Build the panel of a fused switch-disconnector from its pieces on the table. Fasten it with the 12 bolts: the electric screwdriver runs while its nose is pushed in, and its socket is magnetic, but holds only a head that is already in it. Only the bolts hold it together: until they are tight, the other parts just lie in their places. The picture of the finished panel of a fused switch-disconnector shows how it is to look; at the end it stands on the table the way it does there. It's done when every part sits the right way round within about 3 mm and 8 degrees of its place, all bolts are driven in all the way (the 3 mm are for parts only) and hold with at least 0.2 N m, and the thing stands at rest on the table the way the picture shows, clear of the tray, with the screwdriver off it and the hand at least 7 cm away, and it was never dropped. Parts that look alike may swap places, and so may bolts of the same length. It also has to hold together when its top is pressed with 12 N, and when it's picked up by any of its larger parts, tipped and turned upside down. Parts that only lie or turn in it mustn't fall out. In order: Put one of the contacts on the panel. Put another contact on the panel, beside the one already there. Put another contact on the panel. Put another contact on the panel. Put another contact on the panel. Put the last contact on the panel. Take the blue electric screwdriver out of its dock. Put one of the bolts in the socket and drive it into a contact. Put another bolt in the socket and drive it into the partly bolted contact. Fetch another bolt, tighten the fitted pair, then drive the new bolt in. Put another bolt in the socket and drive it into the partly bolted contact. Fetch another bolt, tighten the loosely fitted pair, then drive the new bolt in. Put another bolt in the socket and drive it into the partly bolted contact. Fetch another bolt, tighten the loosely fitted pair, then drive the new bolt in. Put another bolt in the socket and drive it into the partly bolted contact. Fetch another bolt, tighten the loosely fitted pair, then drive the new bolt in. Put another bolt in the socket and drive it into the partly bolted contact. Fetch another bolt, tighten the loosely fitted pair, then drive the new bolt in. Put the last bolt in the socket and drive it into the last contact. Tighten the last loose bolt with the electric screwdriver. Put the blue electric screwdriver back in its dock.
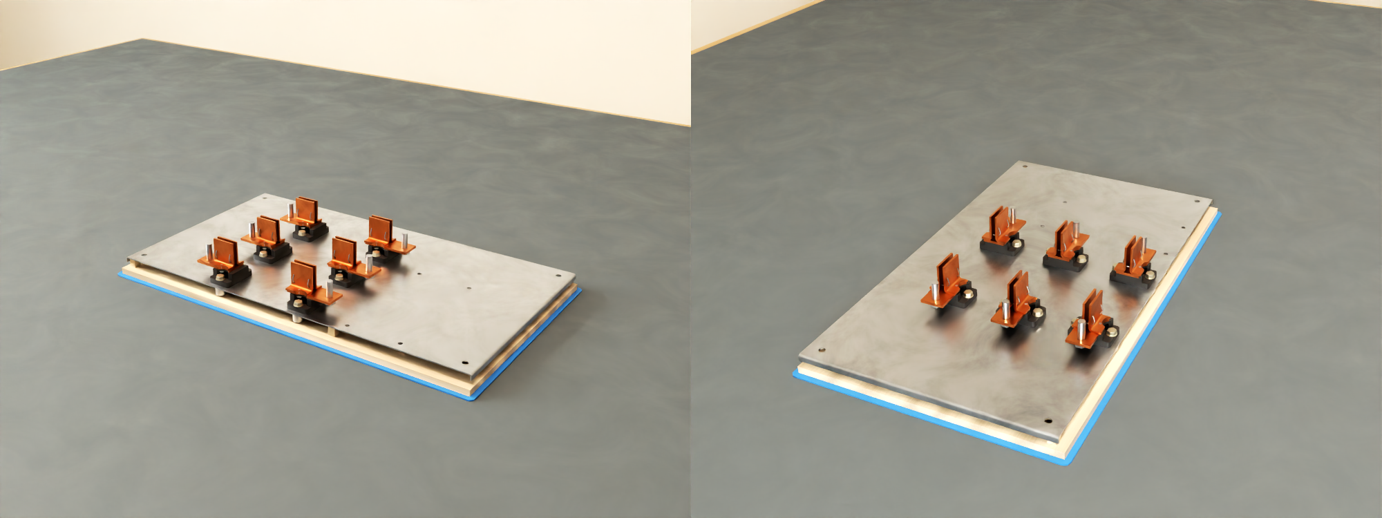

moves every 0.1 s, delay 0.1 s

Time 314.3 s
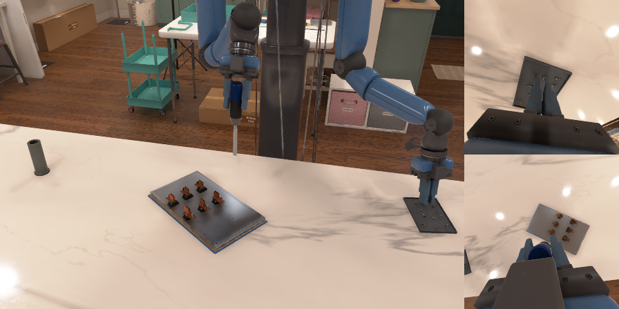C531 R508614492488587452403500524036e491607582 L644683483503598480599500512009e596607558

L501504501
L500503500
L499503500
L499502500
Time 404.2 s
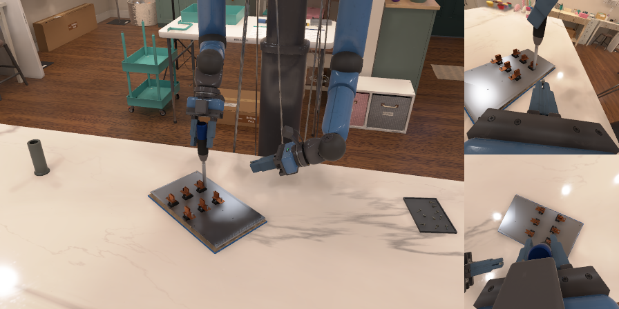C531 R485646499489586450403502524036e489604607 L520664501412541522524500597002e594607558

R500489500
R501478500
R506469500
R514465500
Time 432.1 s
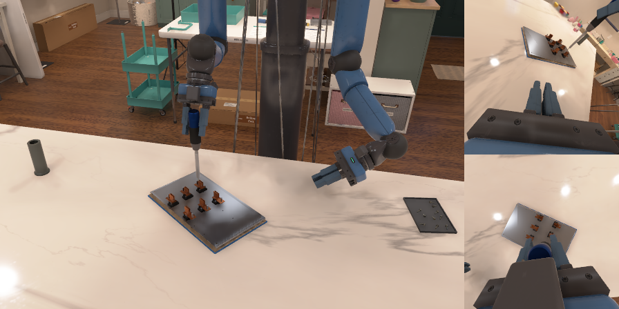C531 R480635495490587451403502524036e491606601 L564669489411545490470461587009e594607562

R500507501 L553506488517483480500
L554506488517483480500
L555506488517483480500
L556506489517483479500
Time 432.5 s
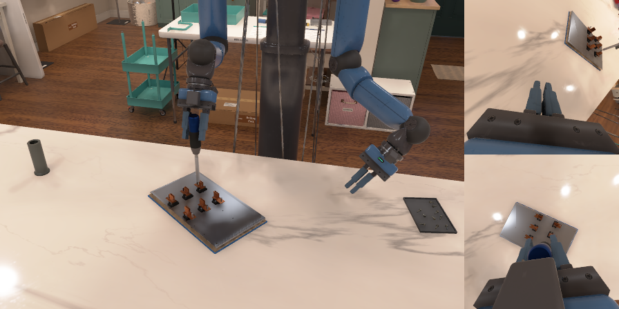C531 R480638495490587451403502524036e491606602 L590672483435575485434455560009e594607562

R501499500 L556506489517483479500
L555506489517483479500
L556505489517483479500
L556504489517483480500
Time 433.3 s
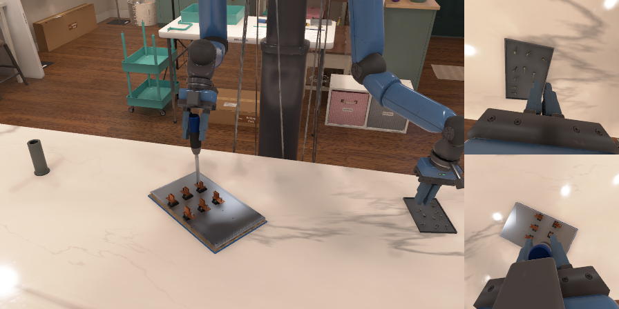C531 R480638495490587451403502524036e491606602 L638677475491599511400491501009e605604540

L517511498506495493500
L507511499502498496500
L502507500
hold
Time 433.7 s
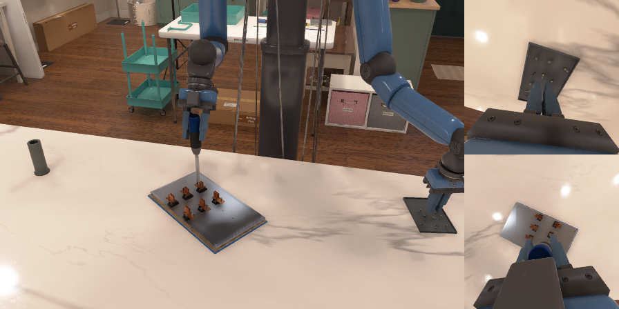C531 R480638495490587451403502524036e491606602 L644681474499598518400500493009e609601532

L500500500
hold
hold
hold
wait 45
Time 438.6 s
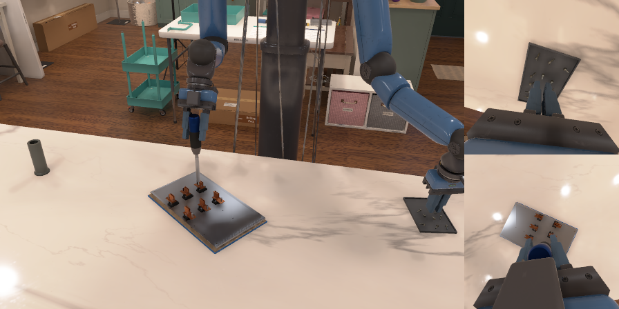C531 R480638495490587451403502524036e491606602 L644682474500598518400501494009e609601532

hold
hold
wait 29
R500500500 L500501501
R499503499 L501504500500501500500
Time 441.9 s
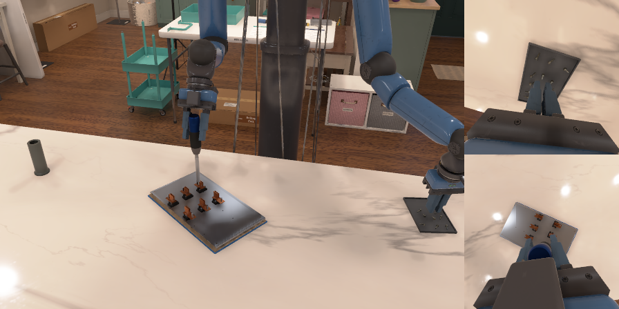C531 R480638495490587451403502524036e491606602 L644682474500598518400501494009e609601532

R499505499 L501506500
R499506499 L501505500500502500500
R500506500 L501504500500502500500
R500505501 L501503500500502500500
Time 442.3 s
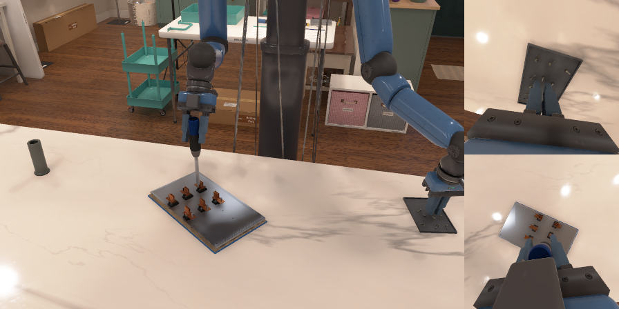C531 R480640495490587451403502524036e491606602 L644684474500598518400501495009e609601531

R501503501 L500503500
R500503500 L500503500500501500500
R500503500 L500502499
L500502500
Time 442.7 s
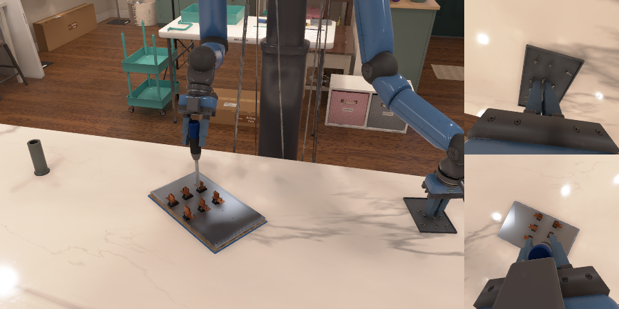C531 R480643494490587451403502524036e491606602 L645685474500598518400501498009e610601530

R500500500 L500502500
R500500500 L500503501
R500500500
R500500501 L500501500
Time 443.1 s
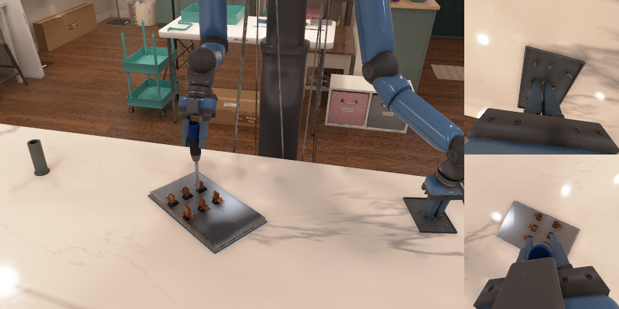C531 R480643494490587451403502524036e491606602 L645686474500598518400501498009e610600530

R499500501 L500501500
R500500500
hold
R502500500
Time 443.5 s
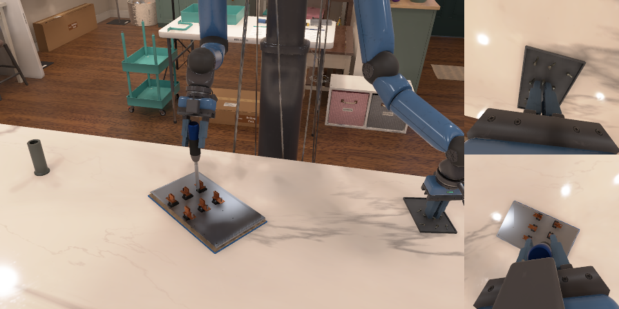C531 R479644494490586451403502524036e491605602 L645687474500598518400501498009e610600530

R502501500
R501500501
R500500501
R499501501
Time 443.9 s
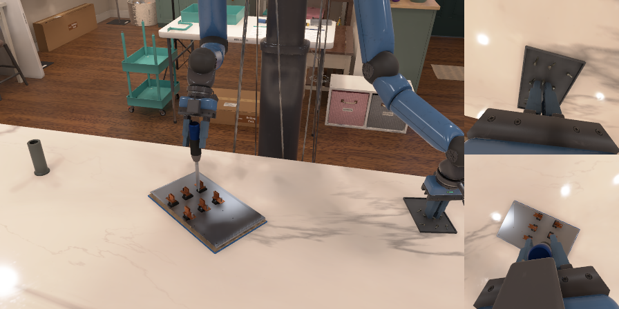C531 R480644495489586451403502524036e491605602 L645687474500598518400501498009e610600530

hold
R499501500
R499501499
R500501498
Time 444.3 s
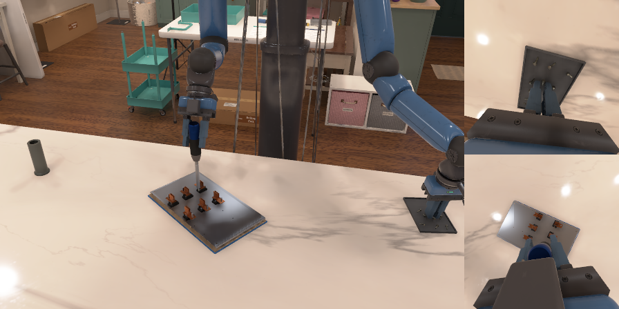C531 R480644495490586451403502524036e491605602 L645687474500598518400501498009e610600530

hold
R500502499
R500502500
R500502500
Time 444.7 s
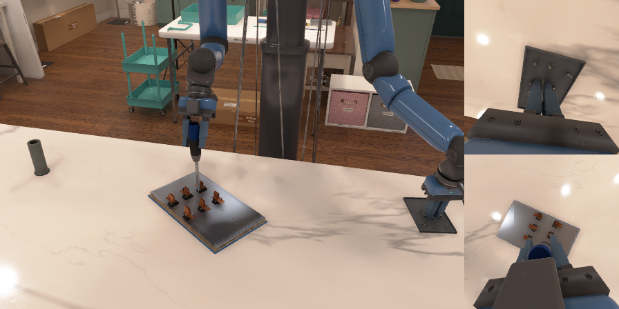C531 R480644494490587451403502524036e491606602 L645687474500598518400501498009e610600530

R500503500
hold
hold
hold
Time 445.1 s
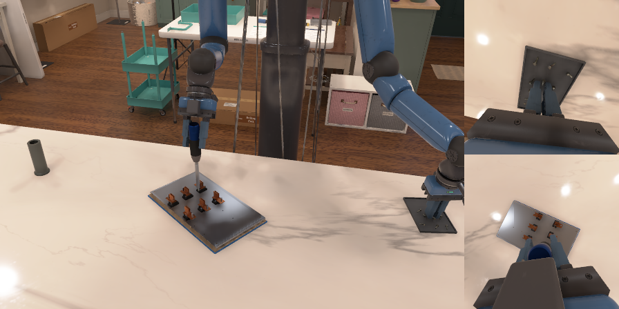C531 R480644495490587451403502524036e491605602 L645687474500598518400501498009e610600530

hold
hold
hold
hold
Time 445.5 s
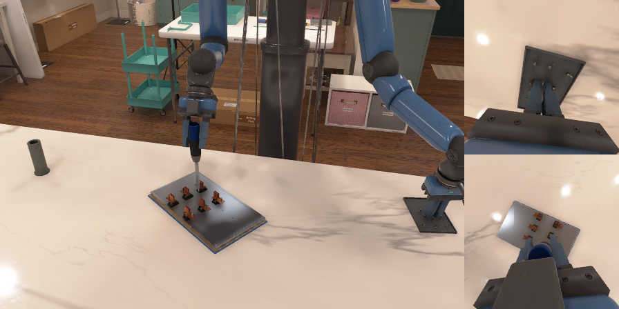C531 R480644494490586450403502524036e491605602 L645687474500598518400501498009e610600530

hold
hold
hold
hold
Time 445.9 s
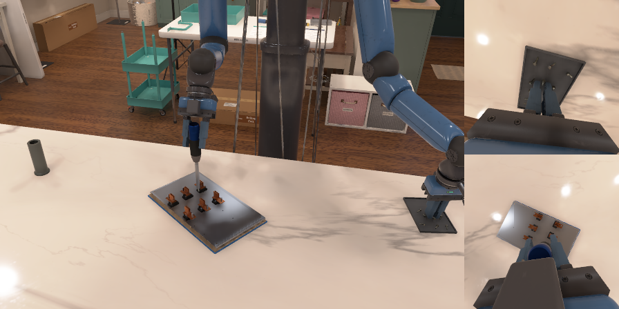C531 R480644494490586450403502524036e491605602 L645687474500598518400501498009e610600530

hold
hold
hold
hold
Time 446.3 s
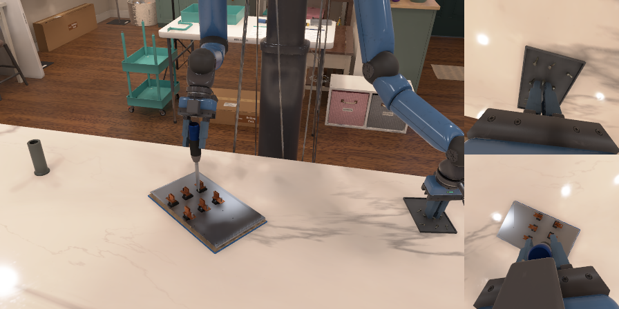C531 R480644494490586450403502524036e491605602 L645687474500598518400501498009e610600530

hold
hold
hold
hold
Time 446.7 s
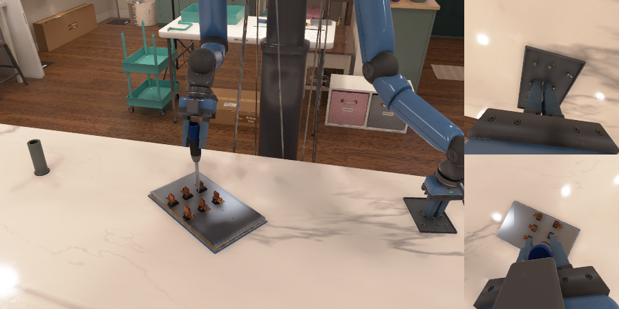C531 R480644494490586450403502524036e491605602 L645687474500598518400501498009e610600530

L500501500500500500497
R500501500
R500499500
R500499500 L500501500500500500509
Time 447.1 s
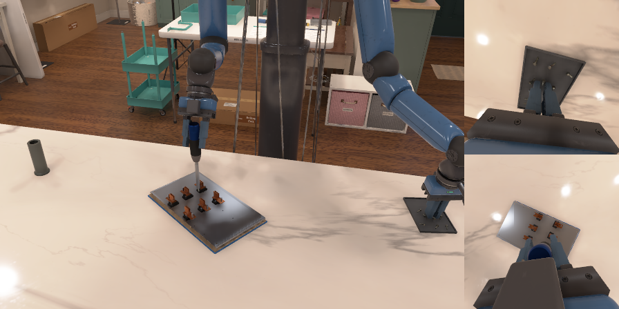C531 R480644494490586451403502524036e491605602 L645687474500598518400500498009e610600530

R500499500
L500501501500500500497
hold
L500501501501500500497
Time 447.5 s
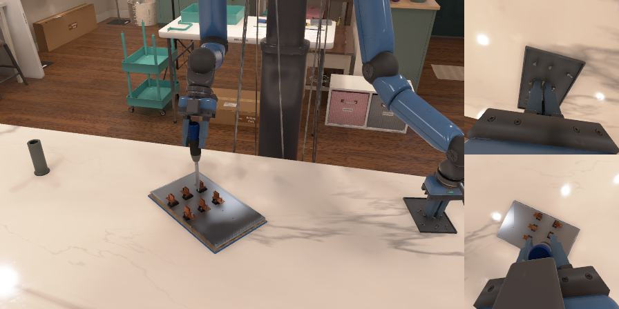C531 R480644494490587451403502524036e491606602 L645687474500598517400501498008e610600530

R501500501
hold
hold
hold
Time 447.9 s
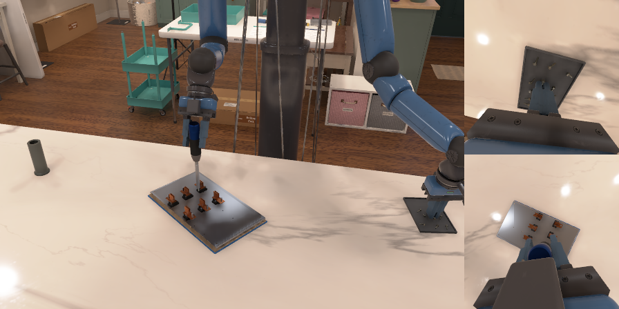C531 R480644495490586451403502524036e491605602 L645687474500598518400501498002e610600530

R500500500
R499500500 L500501501500500500496
hold
hold
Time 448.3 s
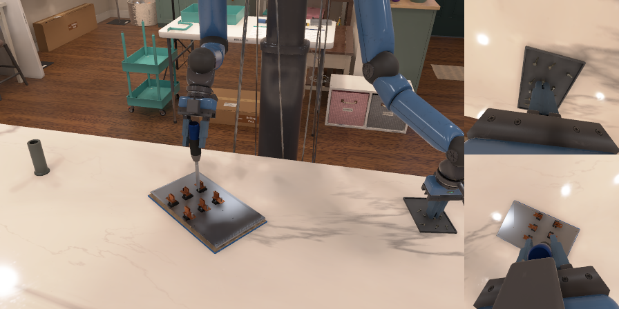C531 R480644495490587451403502524036e491605602 L645687474500598518400501498002e610600530

L500501501500500500509
R501500499
hold
hold
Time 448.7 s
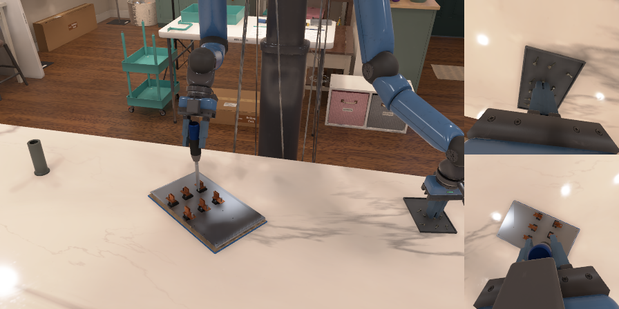C531 R480644494490587451403502524036e491605602 L645687474500598518400500498002e610600530

R500500501
R500501502
R500501502
R500501501
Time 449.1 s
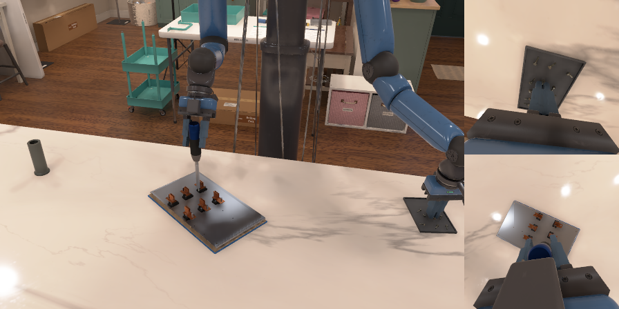C531 R480644495490586450403502524036e491605603 L645687474500598518400501498003e610600530

R500502499
hold
R500500499
hold
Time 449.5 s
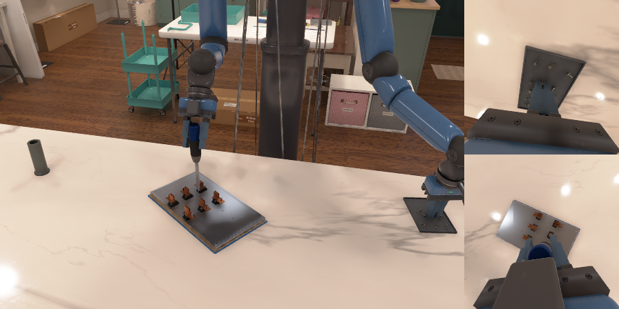C531 R480645495490587451403502524036e491605602 L645687474500598518400501498003e610600530

hold
hold
hold
hold
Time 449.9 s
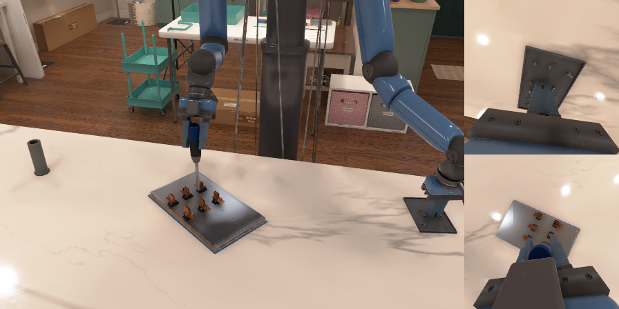C531 R480645495490587451403502524036e491605602 L645687474500598518400501498003e610600530

hold
hold
hold
hold
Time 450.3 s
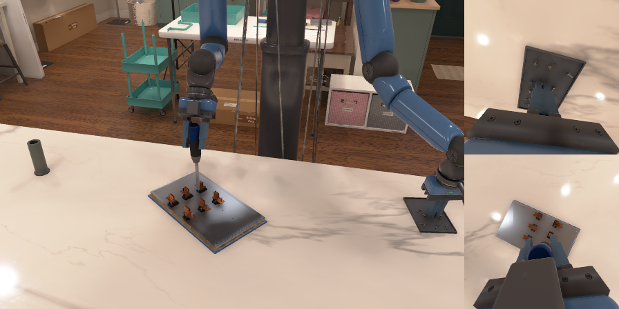C531 R480645494490587451403502524036e491605602 L645687474500598518400501498003e610600530

hold
hold
hold
hold
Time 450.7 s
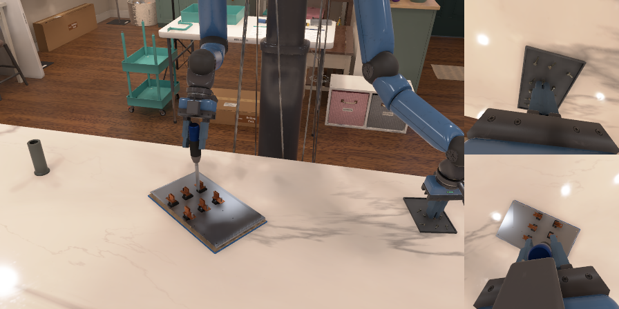C531 R480645494490587451403502524036e491605602 L645687474500598518400501498003e610600530

hold
hold
hold
hold
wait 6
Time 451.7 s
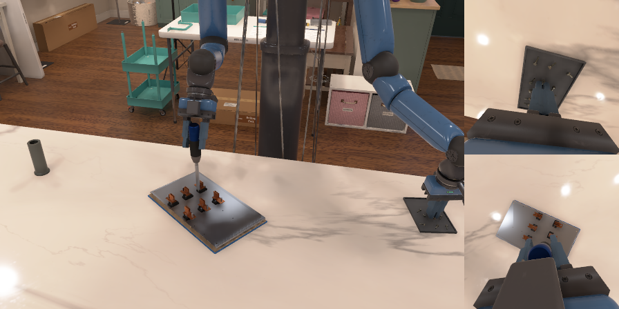C531 R480645495490587451403502524036e491605602 L645687474500598518400501498003e610600530

hold
hold
hold
hold
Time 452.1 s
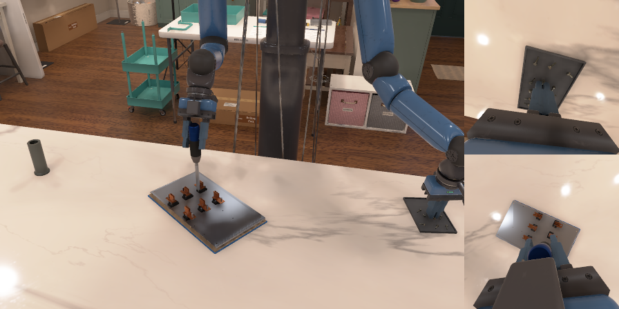C531 R480645495490587451403502524036e491605602 L645687474500598518400501498003e610600530

hold
hold
hold
hold
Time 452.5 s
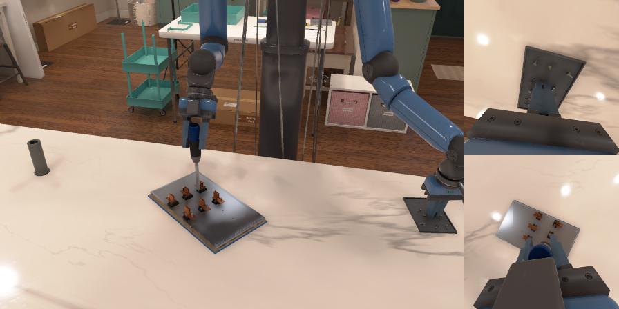C531 R480645495490587451403502524036e491605602 L645687474500598518400501498003e610600530

hold
hold
hold
hold
